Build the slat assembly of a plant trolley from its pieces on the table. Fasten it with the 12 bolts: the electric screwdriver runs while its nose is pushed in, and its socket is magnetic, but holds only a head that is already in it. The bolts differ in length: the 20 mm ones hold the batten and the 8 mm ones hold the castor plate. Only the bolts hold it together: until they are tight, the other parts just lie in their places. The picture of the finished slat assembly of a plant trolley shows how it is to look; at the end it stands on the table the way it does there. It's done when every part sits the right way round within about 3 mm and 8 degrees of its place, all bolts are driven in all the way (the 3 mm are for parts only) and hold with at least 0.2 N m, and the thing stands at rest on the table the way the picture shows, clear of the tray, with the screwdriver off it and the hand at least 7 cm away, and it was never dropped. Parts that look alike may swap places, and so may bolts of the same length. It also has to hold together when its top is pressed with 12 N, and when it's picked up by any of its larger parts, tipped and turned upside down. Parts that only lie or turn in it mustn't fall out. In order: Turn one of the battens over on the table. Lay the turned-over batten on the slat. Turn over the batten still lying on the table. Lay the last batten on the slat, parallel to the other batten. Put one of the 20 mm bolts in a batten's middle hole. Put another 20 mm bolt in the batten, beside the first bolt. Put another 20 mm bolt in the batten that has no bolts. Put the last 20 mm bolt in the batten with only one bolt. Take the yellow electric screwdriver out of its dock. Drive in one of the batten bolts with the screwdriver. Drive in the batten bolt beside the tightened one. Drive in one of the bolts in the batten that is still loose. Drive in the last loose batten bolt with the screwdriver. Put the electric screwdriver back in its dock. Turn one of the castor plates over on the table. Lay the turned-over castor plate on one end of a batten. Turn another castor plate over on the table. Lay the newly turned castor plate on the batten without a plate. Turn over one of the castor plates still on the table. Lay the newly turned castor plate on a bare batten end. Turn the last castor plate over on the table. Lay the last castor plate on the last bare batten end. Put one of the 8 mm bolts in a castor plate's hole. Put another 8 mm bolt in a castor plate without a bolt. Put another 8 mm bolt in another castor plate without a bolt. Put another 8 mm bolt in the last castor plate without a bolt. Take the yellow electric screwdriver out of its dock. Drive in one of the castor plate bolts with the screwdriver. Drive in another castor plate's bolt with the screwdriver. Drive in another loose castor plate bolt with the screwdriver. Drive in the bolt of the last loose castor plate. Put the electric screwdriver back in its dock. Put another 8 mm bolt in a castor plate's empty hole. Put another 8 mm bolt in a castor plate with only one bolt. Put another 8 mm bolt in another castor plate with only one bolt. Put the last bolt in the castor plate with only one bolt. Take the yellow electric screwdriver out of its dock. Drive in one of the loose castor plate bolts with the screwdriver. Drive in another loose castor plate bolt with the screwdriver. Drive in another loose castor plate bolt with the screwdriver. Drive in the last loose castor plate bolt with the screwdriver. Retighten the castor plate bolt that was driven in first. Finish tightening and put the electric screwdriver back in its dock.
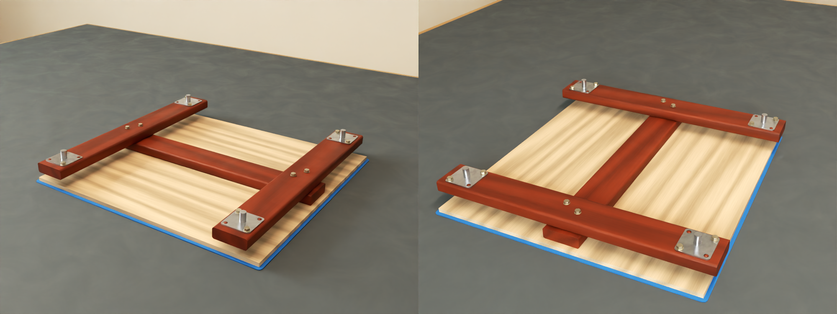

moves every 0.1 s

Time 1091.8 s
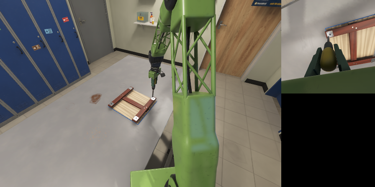C543 R530646435501600496443498418034e537497361 E495542

hold
hold
hold
hold
hold
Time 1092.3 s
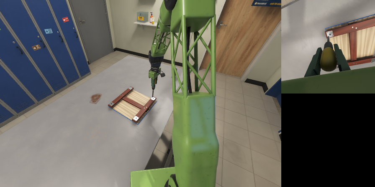C543 R530646435501600496443498418034e537497361 E495542

hold
hold
hold
hold
hold
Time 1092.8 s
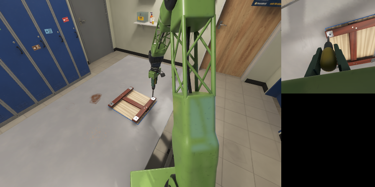C543 R530646435501600496443498418034e537497361 E495542

hold
hold
hold
hold
hold
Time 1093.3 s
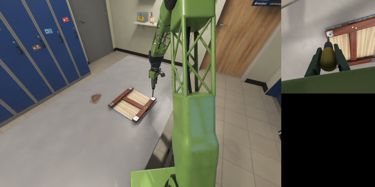C543 R530646435501600496443498418034e537497361 E495542

hold
hold
hold
R501503500
R501500500
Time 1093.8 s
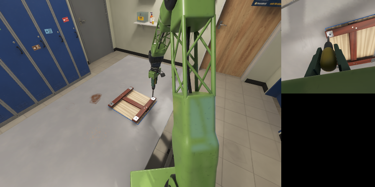C543 R530646435501600496443498418034e537497361 E495542

R501498500
R501497500
R501494500
R500486501
R495481505
